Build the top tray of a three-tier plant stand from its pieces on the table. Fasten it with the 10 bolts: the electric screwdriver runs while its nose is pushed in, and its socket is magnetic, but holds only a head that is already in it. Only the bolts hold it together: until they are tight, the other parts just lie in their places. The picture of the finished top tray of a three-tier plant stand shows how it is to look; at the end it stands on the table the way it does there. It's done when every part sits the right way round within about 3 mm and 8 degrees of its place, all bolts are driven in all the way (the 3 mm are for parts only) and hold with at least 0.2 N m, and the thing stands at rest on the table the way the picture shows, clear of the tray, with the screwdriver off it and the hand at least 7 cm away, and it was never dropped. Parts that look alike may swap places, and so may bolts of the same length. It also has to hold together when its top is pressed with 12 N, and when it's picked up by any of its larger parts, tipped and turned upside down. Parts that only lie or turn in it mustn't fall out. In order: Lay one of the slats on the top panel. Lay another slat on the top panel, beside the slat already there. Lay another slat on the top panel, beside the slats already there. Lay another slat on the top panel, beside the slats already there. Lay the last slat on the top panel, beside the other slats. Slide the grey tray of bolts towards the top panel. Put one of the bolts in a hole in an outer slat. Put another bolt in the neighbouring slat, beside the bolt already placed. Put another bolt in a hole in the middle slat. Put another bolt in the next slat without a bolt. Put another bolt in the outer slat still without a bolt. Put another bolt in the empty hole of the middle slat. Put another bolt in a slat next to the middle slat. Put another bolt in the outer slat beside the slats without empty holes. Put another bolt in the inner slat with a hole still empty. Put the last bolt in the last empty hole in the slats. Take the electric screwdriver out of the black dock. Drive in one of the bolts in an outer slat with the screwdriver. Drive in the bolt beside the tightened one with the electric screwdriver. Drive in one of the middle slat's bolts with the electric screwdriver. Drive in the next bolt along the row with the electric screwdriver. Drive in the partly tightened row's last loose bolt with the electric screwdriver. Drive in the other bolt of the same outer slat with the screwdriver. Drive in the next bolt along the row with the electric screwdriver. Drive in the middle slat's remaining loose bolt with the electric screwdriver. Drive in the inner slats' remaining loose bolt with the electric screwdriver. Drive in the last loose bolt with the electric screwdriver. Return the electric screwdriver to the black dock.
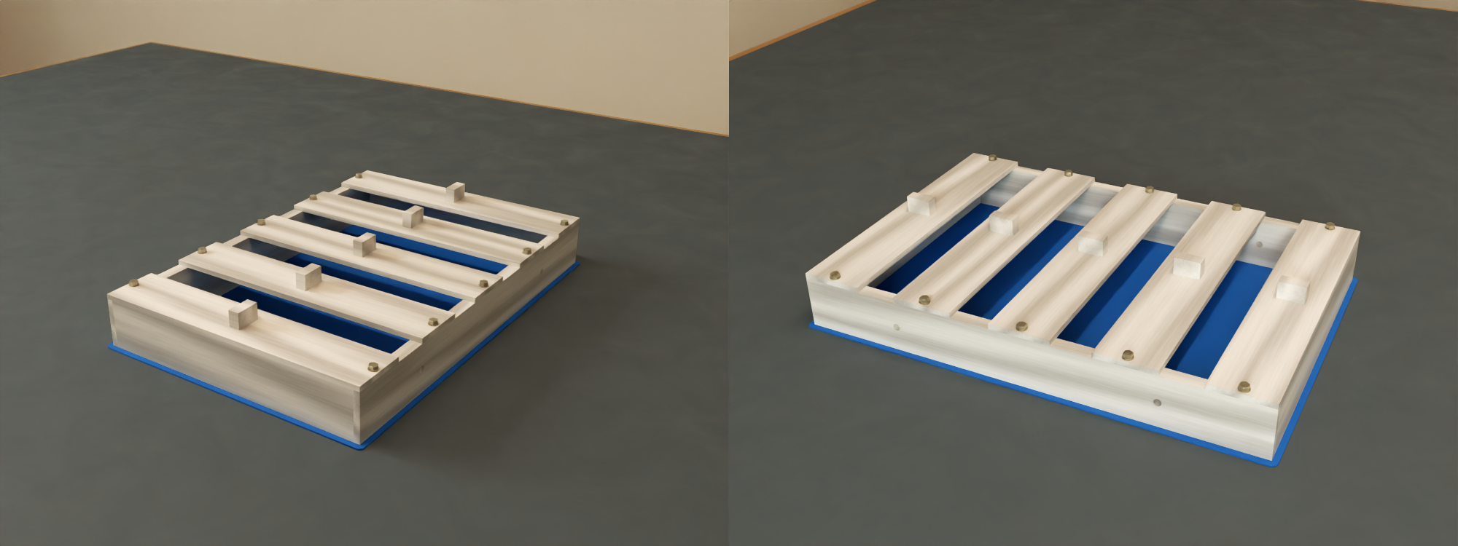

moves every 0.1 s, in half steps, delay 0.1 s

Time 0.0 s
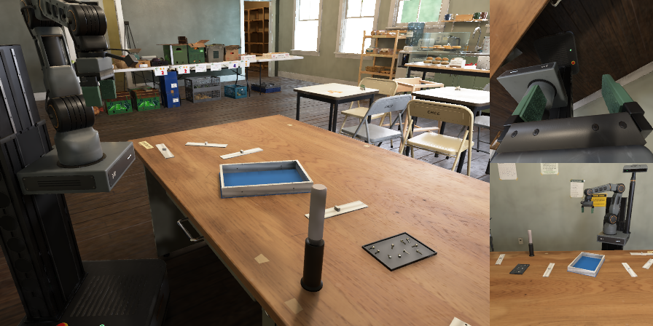C522 R404541459500600499503499400094e344482518

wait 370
R500494500
R500480500e500480500
R500464500e500460500
R500456500e500452500
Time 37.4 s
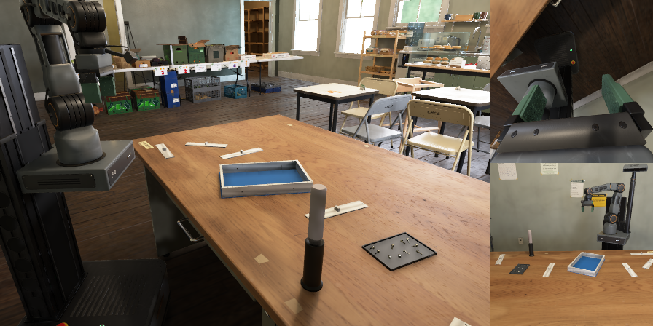C522 R404536459500600499503499400094e344478518

R500460500e500458500
R500470500e500468500
hold
hold
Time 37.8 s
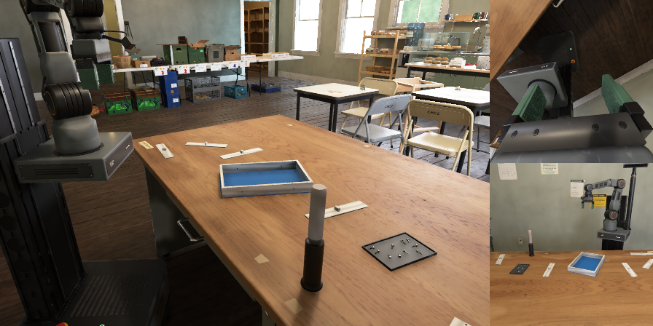C522 R404530459500600499503499400094e344472518

hold
hold
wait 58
R502500501500500500460
R505506516500498500460
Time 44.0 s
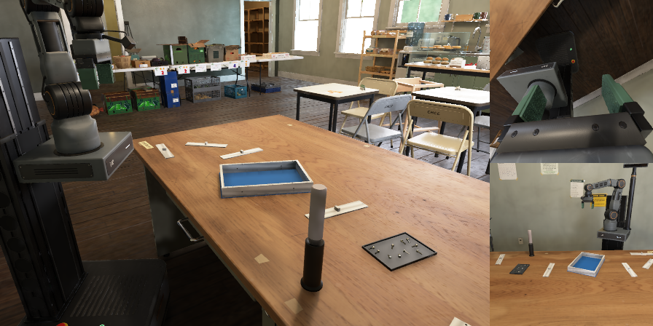C522 R404530459500600499503499400094e344472518

R508514534500494500460
R513524558500490500500
R519532575500486500460
R526538588500482500460
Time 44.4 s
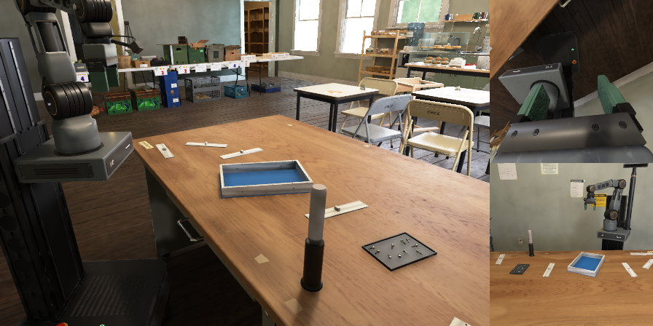C522 R406534468500600499508499400077e340472519

R530538593503482499460
R530540593503482499462
R527542594500480500500
R525544594500478500500
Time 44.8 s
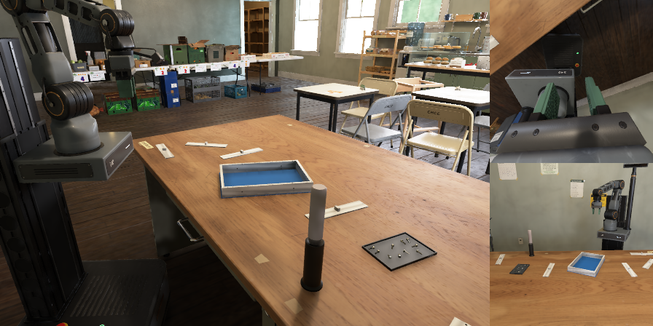C522 R412543488500600499522499402041e334473515

R525544594503478499500
R526542593503478499500
R527538591503478499500
R527538591503476499500
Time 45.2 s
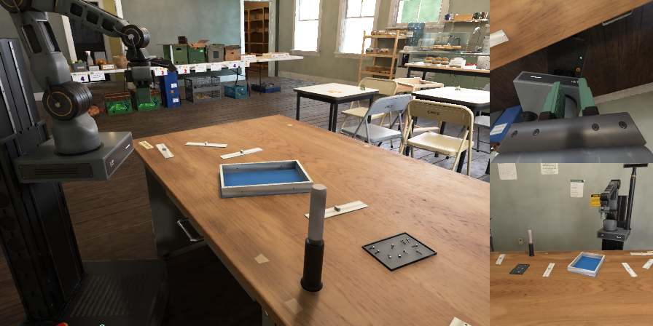C522 R418553511500600499540499408026e340471506

R527538591502476501500
R528540589502476501500
R528544589501476498500
R528546592501476498500
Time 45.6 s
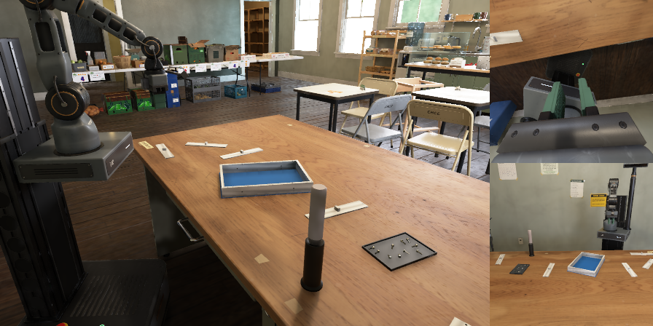C522 R424562531500600499555499417026e355470507

R529546595503476499500
R528546592503476499500
R527544586503476499500
R526546588502476501500
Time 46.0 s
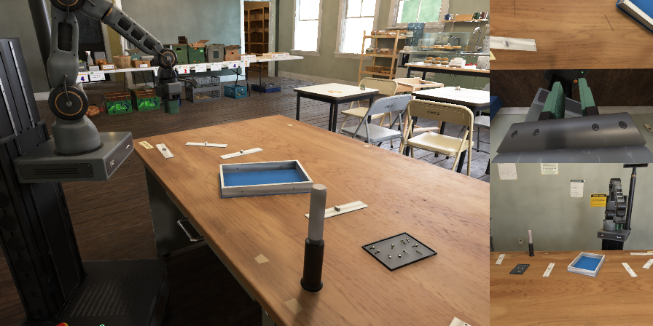C522 R429571548500600499568499426026e367471513

R527548591502476501500
R527550591501476498500
R526550588501476498500
R526554588502476501500
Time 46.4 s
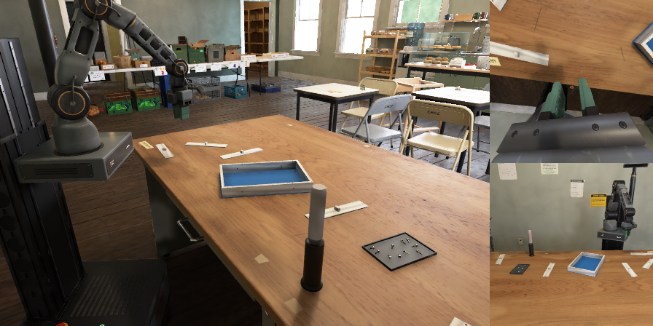C522 R435582570500600499581499441026e384479529

R527558591502476501500
R529556587503478499500
R529552583501478498500
R529552583501478498500
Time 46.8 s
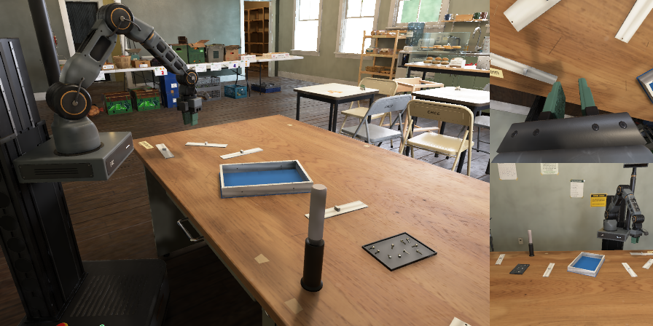C522 R440593586500600500589500454026e391487540

R527556586502480501500
R525558585502480501500
R525560581501480498500
R522566579501482498500
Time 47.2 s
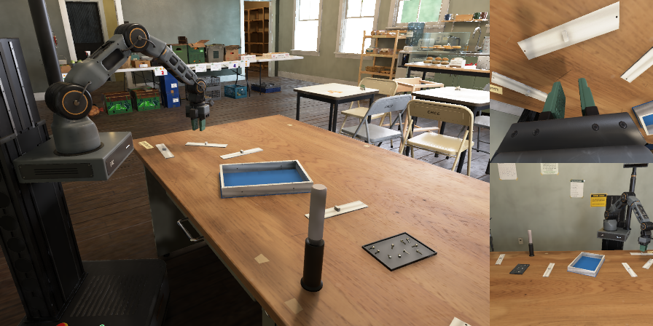C522 R446605604500600500595500468026e399502553

R519570573503484499500
R513562551503488499500
R509548526501492498500
R508534509
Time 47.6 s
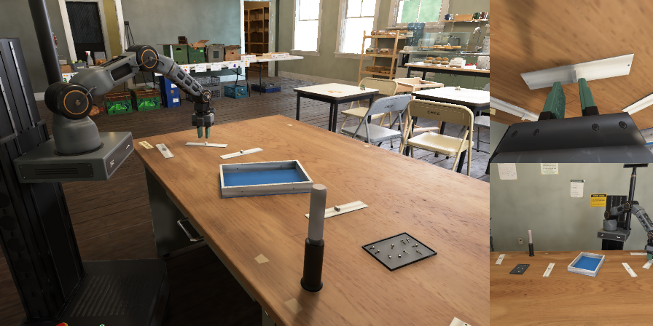C522 R449618617500600500598500478026e403521563

R506526501
hold
R501504498
hold
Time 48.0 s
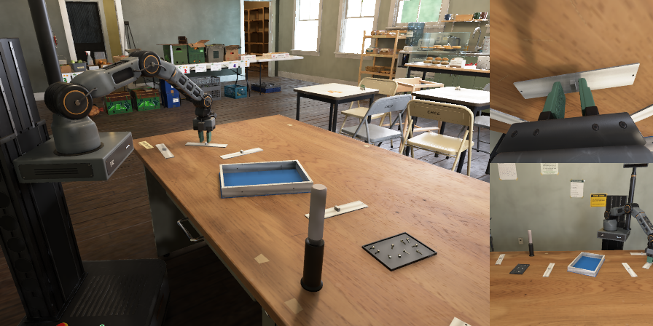C522 R450623618501600500598499479026e404526564

hold
hold
R500500500
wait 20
R501504498
R502510497
R502512497
R504512498
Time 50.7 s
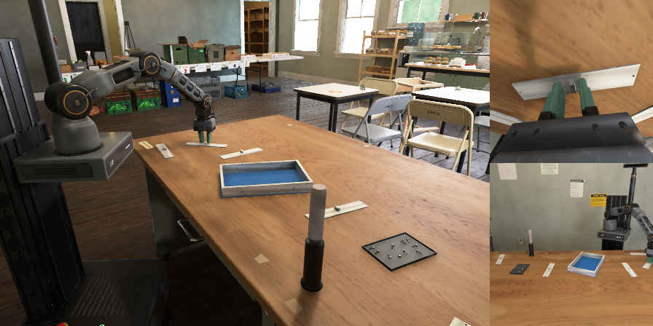C522 R450624618501600500598499479026e404526564

R503510499
R501506498
R501502498
hold
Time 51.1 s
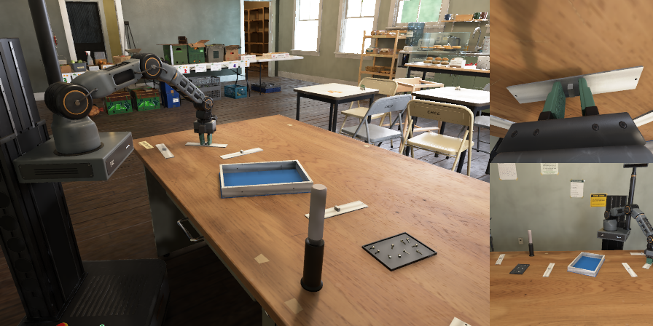C522 R450626617500600500598500479026e405528564

R500500500499500502474
hold
hold
hold
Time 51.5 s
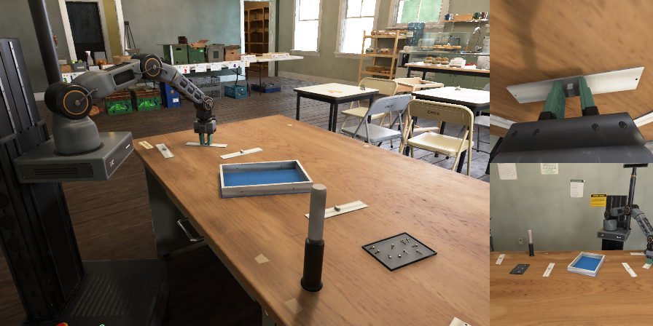C522 R450626617500600500598500479026e405528564

hold
hold
hold
hold
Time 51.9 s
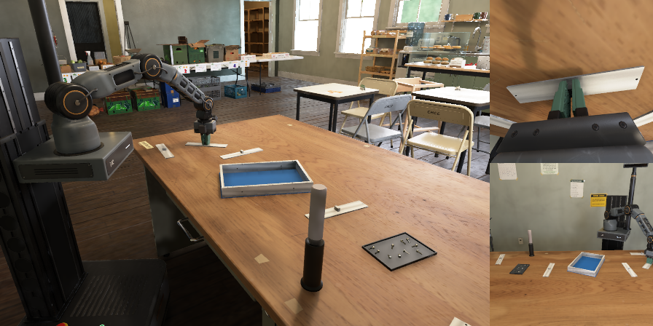C522 R450626617500600500598500479007e405528564

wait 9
R500494500500502500500
R501478498
R504460489500506500500
R511448460500514500500
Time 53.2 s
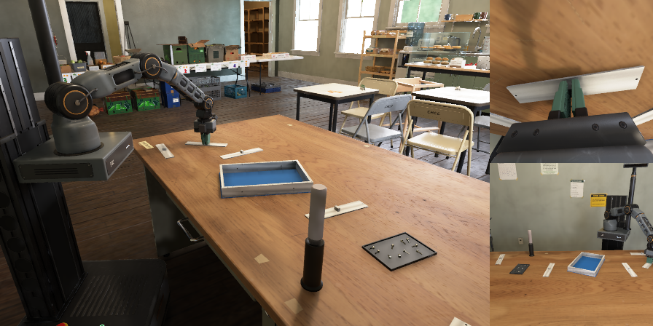C522 R450624617500600500598500478007e404527564

R518446432500522500500
R520452415500526500500
R523464410500528500500
R525472406500530500500
